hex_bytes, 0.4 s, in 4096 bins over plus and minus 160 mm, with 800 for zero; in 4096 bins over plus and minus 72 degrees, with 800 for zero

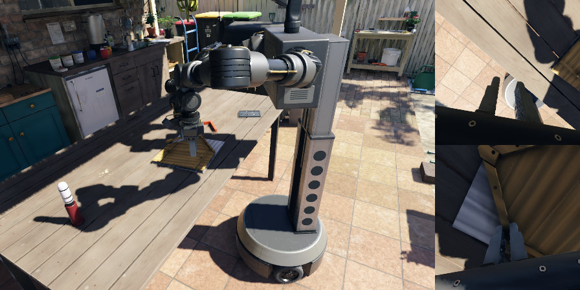R -224 715 1302, 0 100 0, 42 0 -91, 9. L -111 529 846, 0 100 0, -2 0 100, 25. Base. Camera 767, -2 51 86, 100 4 0

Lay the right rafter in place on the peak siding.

7F8801825800800800FF9800800800800800800C56800800800
